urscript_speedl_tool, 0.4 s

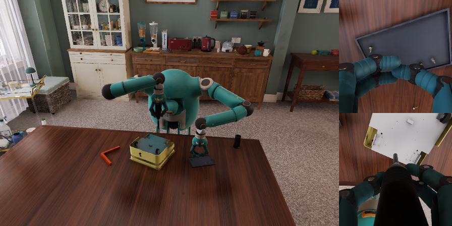R -63 645 1236, -2 100 2, -100 -2 0, 21, tips 0 -19 146, 12 21 146, -12 17 147. L 189 878 1120, 1 100 0, 99 -1 -15, 0, tips 0 4 129, 12 -2 130, -12 -4 130. Base. Camera 922, 0 46 89, 100 -1 0

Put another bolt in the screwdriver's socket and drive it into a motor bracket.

speedl(in_tool([0.000, 0.000, -0.001, 0.00, 0.00, 0.00]), a=5) # right
rq_move(242) # right
set_thumb([0.000, 0.000, 0.000]) # right
set_index([0.000, 0.000, 0.000]) # right
set_middle([0.000, 0.000, 0.000]) # right
speedl(in_tool([0.000, 0.000, -0.001, 0.00, 0.00, 0.00]), a=5) # left
rq_move(255) # left
set_thumb([0.000, 0.000, 0.000]) # left
set_index([0.000, 0.000, 0.000]) # left
set_middle([0.000, 0.000, 0.000]) # left
set_base([0.000, 0.000, 0.000])
